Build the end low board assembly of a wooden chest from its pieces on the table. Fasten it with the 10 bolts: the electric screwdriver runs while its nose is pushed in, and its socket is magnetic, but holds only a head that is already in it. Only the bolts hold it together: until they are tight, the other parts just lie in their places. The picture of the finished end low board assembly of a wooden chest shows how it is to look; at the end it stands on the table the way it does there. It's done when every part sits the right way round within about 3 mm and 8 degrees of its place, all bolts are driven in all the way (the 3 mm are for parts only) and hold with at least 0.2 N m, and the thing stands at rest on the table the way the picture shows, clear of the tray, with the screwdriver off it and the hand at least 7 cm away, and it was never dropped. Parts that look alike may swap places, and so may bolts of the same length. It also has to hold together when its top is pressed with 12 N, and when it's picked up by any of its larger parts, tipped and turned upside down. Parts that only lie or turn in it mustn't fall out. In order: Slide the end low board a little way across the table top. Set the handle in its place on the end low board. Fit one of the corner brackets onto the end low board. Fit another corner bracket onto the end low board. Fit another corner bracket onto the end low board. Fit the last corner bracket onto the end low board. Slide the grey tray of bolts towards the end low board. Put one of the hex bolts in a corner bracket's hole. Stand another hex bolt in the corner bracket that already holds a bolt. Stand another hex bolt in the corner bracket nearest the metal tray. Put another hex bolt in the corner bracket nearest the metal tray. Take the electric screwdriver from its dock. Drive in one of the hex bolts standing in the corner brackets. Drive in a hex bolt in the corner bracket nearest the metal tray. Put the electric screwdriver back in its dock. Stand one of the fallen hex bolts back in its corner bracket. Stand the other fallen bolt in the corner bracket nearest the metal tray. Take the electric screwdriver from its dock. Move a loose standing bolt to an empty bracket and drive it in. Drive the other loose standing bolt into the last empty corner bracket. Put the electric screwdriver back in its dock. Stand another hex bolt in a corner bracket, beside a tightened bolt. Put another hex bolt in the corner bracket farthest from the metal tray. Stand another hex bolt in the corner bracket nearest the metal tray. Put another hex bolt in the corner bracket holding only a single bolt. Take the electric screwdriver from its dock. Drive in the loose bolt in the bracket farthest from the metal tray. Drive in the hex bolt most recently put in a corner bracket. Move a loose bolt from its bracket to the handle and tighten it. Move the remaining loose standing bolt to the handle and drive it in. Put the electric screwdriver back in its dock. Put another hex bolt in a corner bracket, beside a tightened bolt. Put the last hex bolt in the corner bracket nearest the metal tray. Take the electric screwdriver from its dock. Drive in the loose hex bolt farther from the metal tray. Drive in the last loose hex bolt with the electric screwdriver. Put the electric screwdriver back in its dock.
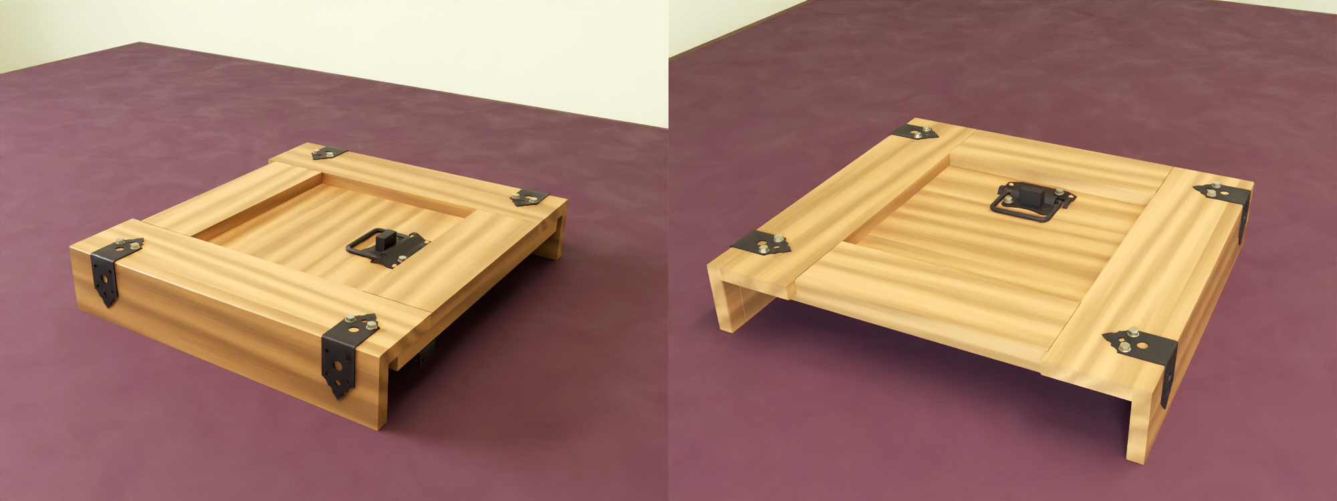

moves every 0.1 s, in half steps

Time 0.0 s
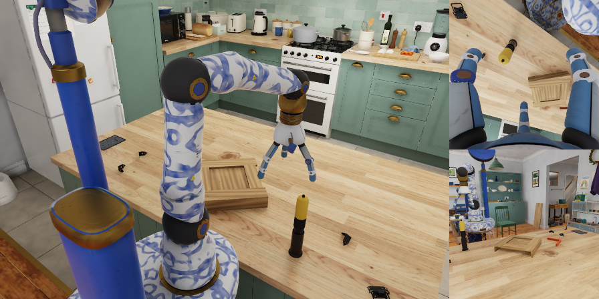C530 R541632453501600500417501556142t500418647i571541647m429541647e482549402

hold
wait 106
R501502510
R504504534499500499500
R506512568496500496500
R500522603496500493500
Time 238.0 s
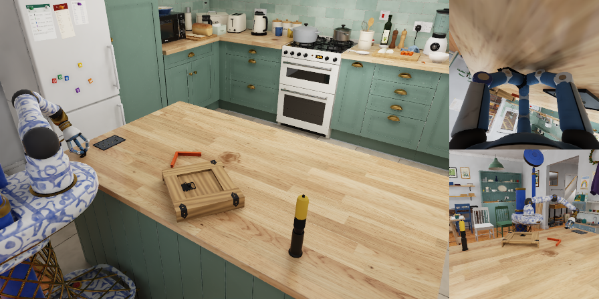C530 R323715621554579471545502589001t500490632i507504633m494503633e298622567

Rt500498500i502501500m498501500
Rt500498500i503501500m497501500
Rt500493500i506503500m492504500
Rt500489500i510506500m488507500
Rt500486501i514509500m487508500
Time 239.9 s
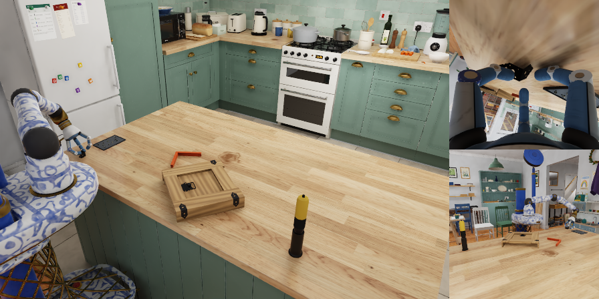C530 R323714621554579472545501589038t500474633i526515634m478513633e298621566

R494460503i507501503
R497456500i502502501m500500499e495478491
R502468496504500507500t500503499i494499498m503499498
R506480495509500519500t500499500i492498496m498501500
R512484492514500530500
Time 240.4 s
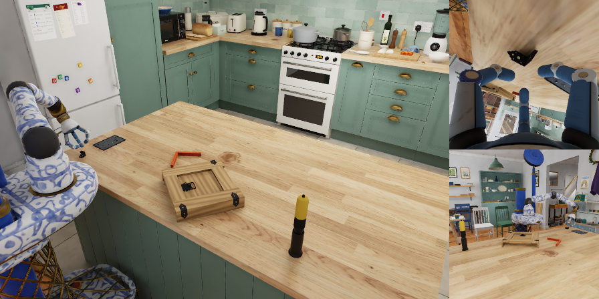C530 R322706622551582473545501589040t500475632i530516636m479512632e297611564

R514484492520500536500t500496501i497499498m496502501
R515482489521500540500t500498500i499500499
R516482488521500543500t500498500i500501500
R517484489521500540500m499501500
R516486491518500535500t500499500i501501500m499501500
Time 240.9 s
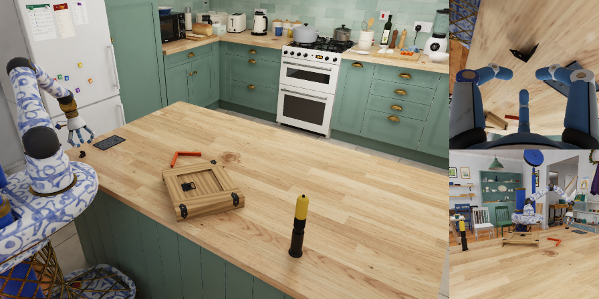C530 R324702620516598492544501590042t500471633i525515633m475514633e310586558

R512488492514500527500t500499500
R509490495511500520500
R506494497505500512500
hold
R500500500
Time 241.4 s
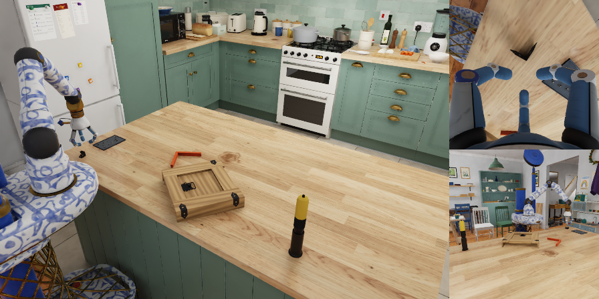C530 R326700619501600500544500590044t500470633i526515633m474515633e320578556

hold
hold
hold
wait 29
R500502500500494500500
R499504501499484501500t500501500i499499500
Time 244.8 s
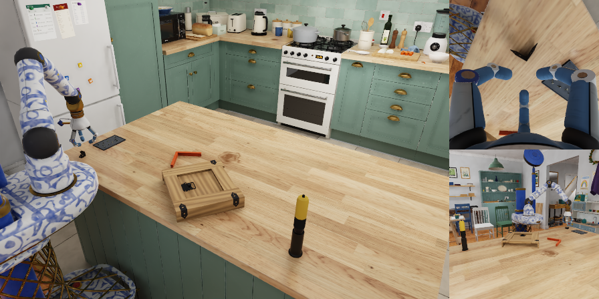C530 R325701619501600500542500591044t500470633i526515633m474515633e320578557

R497504503499472501500
R497504503500462500500m501499500
R494504503500454500500
R493506504500446500500t500501500i499499500e507504505
R493508504500440500500m501500500
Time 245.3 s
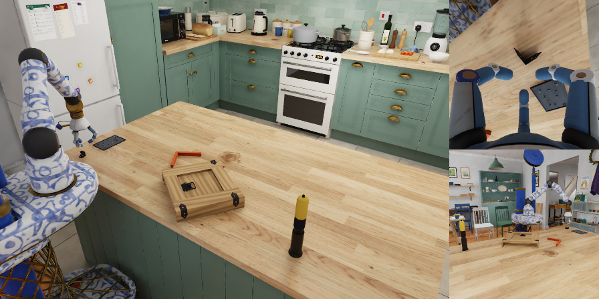C530 R323702620501600499506501600041t500471632i525514633m475514633e322579558

R493506504500436500500t500501500i499499500m501500500
R491506505500434500500t500502500i497499499m503499499
R493506507500434500500t500504498i495497497m506497497
R493506507500436500500t500505498i493496496m507496496
R493508507500434500500t500504498m506496497
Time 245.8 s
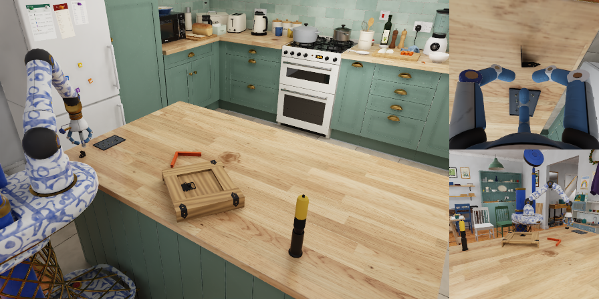C530 R318704621501600500443501582029t500476631i519511630m481511630e327580561

R493508507500434500500t500503499i496498499
R491508505499434501500t500503500m503498500
R493508504499436501500t500498502i504502503m496502503
R494508505500438500500t500498502i504502503m496502503
R494506505500442500500m496502503
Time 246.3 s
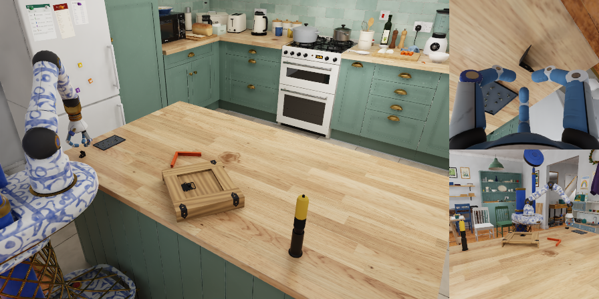C530 R315706621501600500408501540029t500477632i519511631m481511631e331583564

R494506505500448500500t500500501m499501501
R496506504501456501500i500500501
R494504503501462501500e503506503
R497502503500470500500
R497502503500476500500
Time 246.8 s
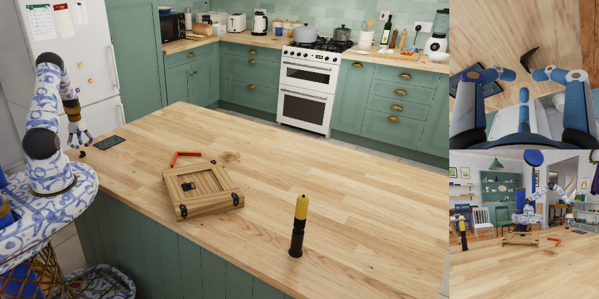C530 R314708620501600500400501501030t500477633i520512633m480512632e334585565

R499502501500486500500
R500500500
hold
hold
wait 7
R504508496
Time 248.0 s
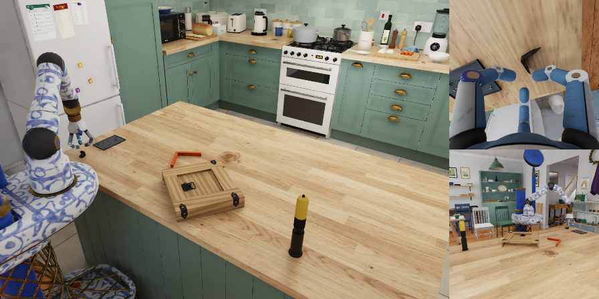C530 R314708620501600500400501495030t500477633i520511633m480512632e334585565

R509520489
R509532489
R505538493
R502536496
R500528497
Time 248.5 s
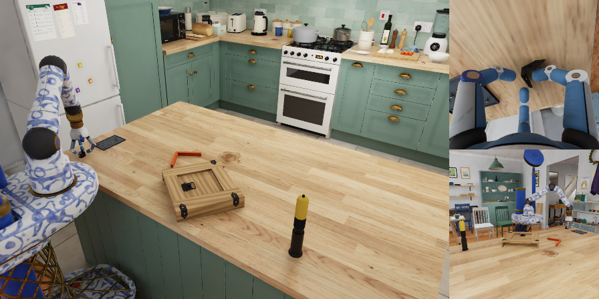C530 R315717618501600500400501495030t500477633i520511633m480512632e334589568

R499516499
hold
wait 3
Rt500501500i499499500
Rt500505500i495497500m504498500
hold
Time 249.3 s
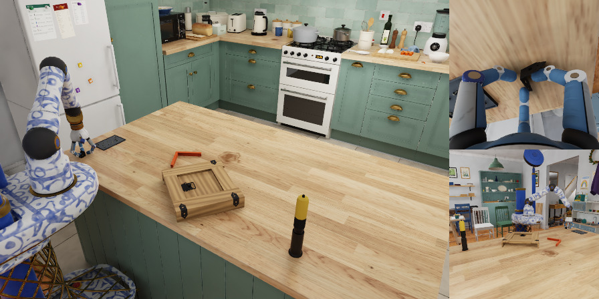C530 R315718618501600500400501495028t500478633i519511633m480511632e334590569

Rt500504500i495497500m504498500
Rt500504500i495497500m504497500
Ri495497500m504497500
Rt500504500i495497500m504497500
Rt500504500i495497500m504498500
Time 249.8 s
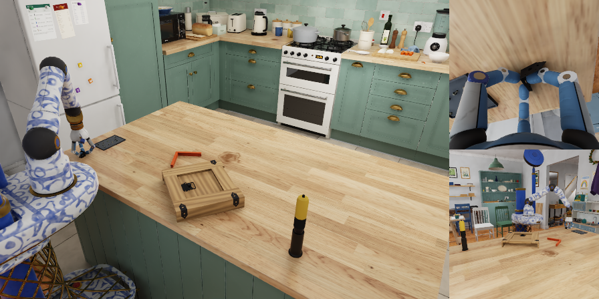C530 R315718618501600500400501495012t500485633i511506633m487507632e334590569

Rt500504500i495497500m504498500
Rt500505500i495497500m504498500
Rt500505500i495497499m504498500
Rt500500499i499500499m505498500
Rm505497500
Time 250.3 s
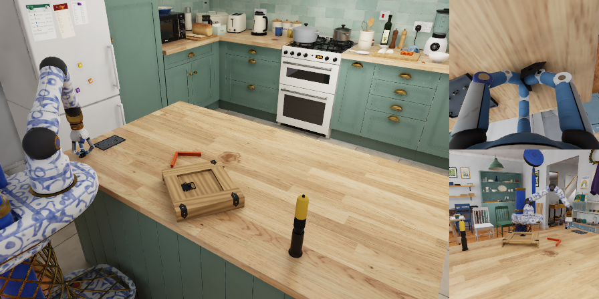C530 R315718618501600500400501495004t500489633i508504634m491505633e334590569

Rm505497499
Rt500503499i496498497m502499497
Rt500505498i493496495m504499495
Rt500506497i491495494m505498494
Rm506498496
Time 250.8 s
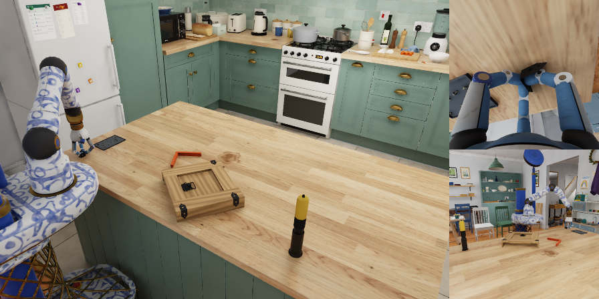C530 R315718618501600500400501495001t500491632i507504633m493503632e334590569

hold
hold
R500486500
R500462500
R504436496
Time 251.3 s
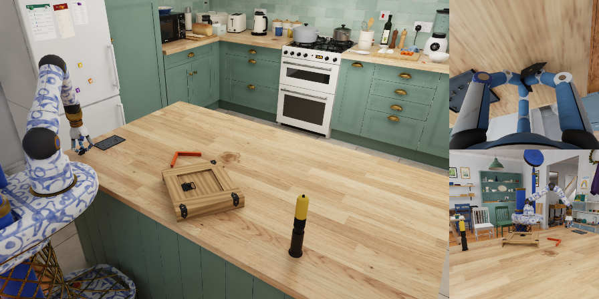C530 R315713618501600501400501495001t500491632i507504633m493503632e334587567

R513420491
R523428487500512500500
R532452481499532501500
R542478475497548500500
R557490467499558499500
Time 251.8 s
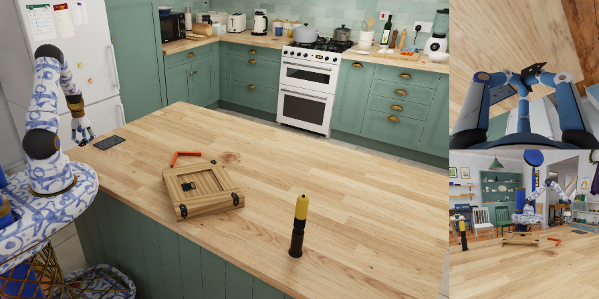C530 R323699614501600500402501521001t500491632i507504633m493503632e338576559

R567496460500564500500
R573496455500568500500
R575498455500570500500
R574500456499568499500
R574500456497568500500
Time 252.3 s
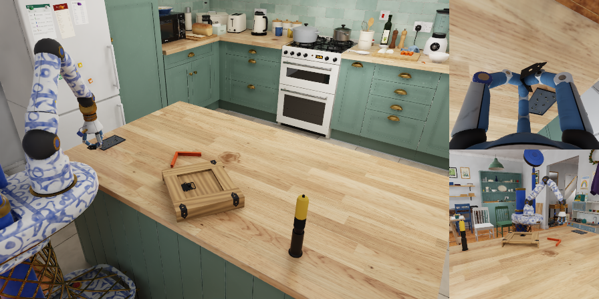C530 R343699605501600500433501575001t500491632i507504633m493503632e343570552

R573498455499568501500e512484483
R571496456500568500500
R570498457499568499500
R570498457499568499500
R571498456500566500500
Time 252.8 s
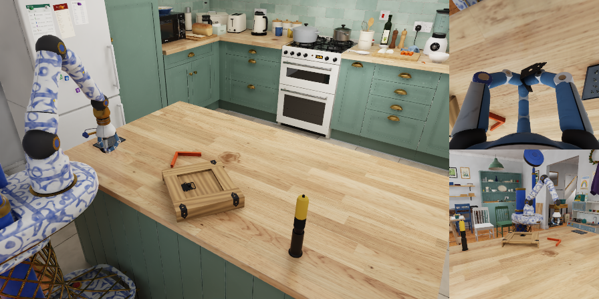C530 R364699594500600500491500600001t500491632i507504633m493503632e347566548

R570496455500566500500
R571498456499566499500
R571500456499568499500
R573500455499568499500
R574500453500568500500
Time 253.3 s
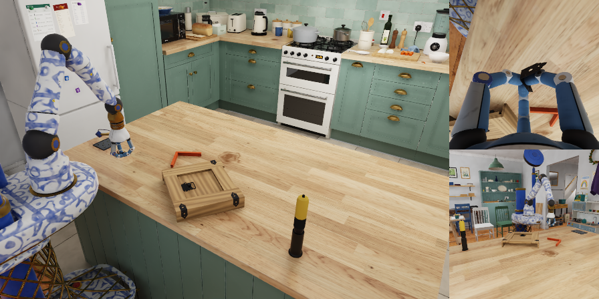C530 R386698582500600499552500586001t500491632i507504633m493503632e353565545

R573500452500568500500
R575498452499568499500
R574498453499568499500
R573500455500568500500
R571500456500566500500e524512508
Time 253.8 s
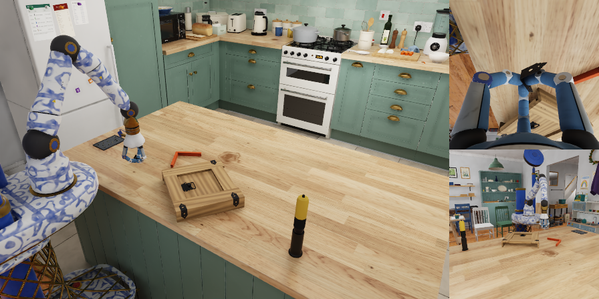C530 R407698568499600500593501538001t500491632i507504633m493503632e361566545

R570498457499568499500
R568498459499568499500
R568498459500566497500
R570496457501566499500
R565494462500562500500
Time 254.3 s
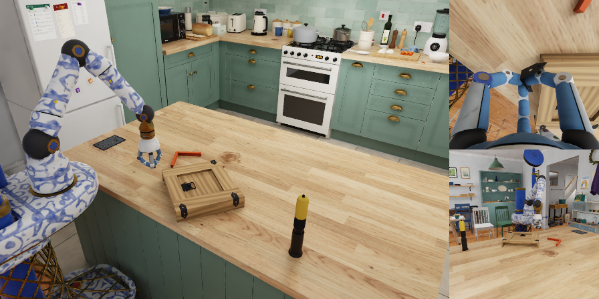C530 R426697554499600500597501476001t500491632i507504633m493503632e369570547

R561496466500556500500
R551498469499548499500
R542498472499540499500
R533498477500532500500
R528500483501526499500
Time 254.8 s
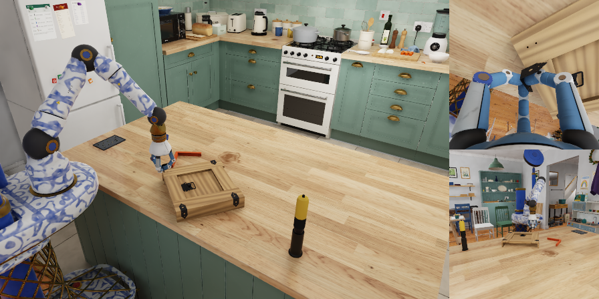C530 R438697545499600500581501441001t500491632i507504633m493503632e376574549

R517502489500516497500
hold
R500500500500502500500
hold
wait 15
R501500501
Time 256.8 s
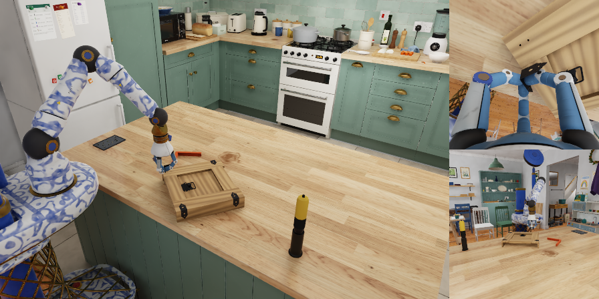C530 R439697544500600500578500437001t500491632i507504633m493503632e377575549

R502500511498500507500
R503502524495500515500
R503508538491500522500
R504510548490500528500
R504510548492498529500
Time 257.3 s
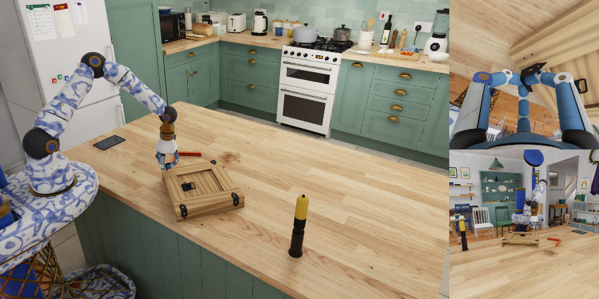C530 R439699552484599494577508436000t500491632i507504633m493503632e381584555

R503508544492498527500
R503508535493500522500
R502510526494500517500
R501514513498500510500
R498516504
